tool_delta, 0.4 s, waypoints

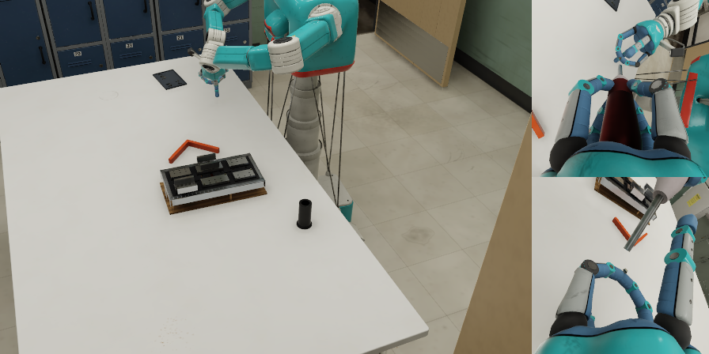R -196 1099 2004, -2 47 -88, -99 11 8, 0, tips 0 -3 111, 87 0 116, 0 4 111, -87 0 116. L -179 1001 1894, -5 67 74, -20 -73 65, 26, tips 0 21 122, 20 0 122, 0 -19 122, -19 0 122. Base. Camera 1233, 0 61 79, 100 -1 0

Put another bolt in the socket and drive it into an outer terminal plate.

R504492509501504486500t500502498i502500499m500496497r498500499 L500500499500500500485t502470480i460508467m510530479r529511481 B500500500
